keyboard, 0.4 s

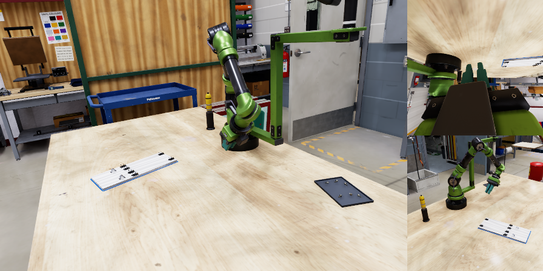R 60 372 934, -25 74 63, -85 14 -51, 13. Camera 473, -3 33 94, 100 8 0

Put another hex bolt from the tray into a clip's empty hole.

> d123 f30 s123 k9 q35 l23
